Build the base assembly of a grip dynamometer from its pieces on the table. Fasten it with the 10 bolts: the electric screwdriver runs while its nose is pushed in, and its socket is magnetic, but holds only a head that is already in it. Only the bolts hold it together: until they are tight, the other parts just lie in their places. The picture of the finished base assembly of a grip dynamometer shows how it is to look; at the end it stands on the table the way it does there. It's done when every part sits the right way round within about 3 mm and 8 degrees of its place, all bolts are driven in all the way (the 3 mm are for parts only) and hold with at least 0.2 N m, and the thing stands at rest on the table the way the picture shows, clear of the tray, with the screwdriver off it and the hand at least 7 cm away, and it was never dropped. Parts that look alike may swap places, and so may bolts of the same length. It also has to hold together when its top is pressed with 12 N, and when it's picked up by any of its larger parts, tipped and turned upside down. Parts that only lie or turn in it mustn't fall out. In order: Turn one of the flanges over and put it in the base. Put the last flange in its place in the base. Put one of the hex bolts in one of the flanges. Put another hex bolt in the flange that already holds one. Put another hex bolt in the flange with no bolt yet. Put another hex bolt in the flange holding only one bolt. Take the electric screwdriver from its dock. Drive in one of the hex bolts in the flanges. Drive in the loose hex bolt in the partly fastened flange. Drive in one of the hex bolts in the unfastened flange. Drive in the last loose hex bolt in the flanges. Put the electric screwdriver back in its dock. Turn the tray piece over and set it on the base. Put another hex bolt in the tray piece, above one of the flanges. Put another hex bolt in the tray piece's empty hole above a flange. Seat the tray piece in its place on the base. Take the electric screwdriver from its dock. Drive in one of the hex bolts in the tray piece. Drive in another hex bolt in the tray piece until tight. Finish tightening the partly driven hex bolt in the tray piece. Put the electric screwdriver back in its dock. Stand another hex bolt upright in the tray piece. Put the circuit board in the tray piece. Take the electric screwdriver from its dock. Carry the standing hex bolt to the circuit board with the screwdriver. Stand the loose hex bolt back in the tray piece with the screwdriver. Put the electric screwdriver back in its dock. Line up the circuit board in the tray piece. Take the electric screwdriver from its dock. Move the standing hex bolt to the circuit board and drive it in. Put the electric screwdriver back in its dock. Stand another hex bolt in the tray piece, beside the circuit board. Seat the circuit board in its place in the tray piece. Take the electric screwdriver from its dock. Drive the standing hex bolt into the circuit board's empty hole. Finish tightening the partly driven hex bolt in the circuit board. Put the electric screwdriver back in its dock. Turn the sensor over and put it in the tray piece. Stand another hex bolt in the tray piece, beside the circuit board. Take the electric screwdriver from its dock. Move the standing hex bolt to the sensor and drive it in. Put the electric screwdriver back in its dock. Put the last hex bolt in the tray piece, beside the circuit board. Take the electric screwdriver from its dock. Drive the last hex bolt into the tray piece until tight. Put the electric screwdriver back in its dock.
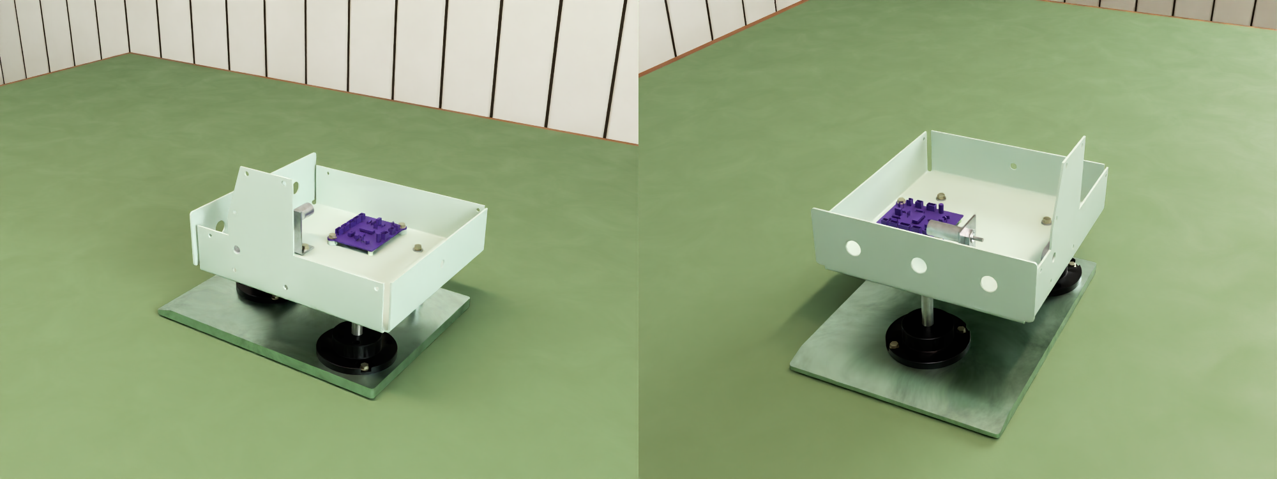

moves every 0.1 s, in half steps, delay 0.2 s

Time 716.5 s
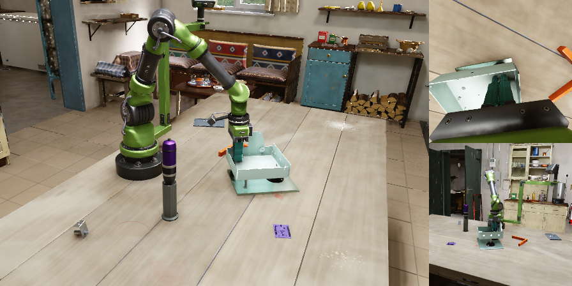C524 R526636515505600500483501598006e466528502

hold
hold
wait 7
R500504500
hold
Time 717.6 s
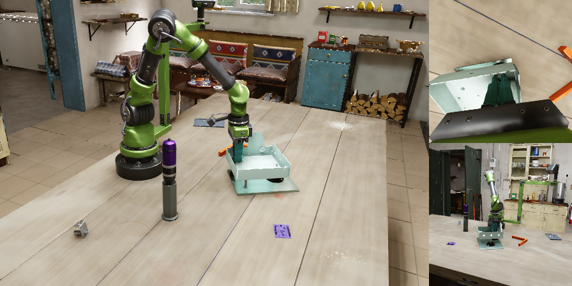C524 R526637515505600500483501599006e466528502

hold
R503504501
hold
R504504500
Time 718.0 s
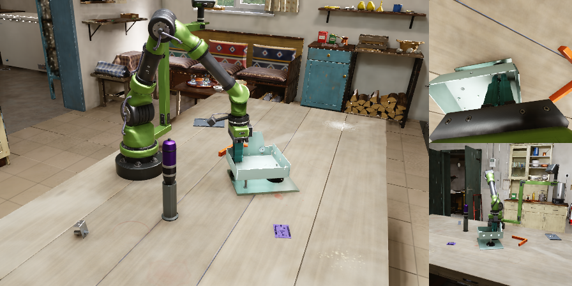C524 R526637515505600500483501599006e466528502

hold
R504506500
R505506502501498497500
R505506502502498495500
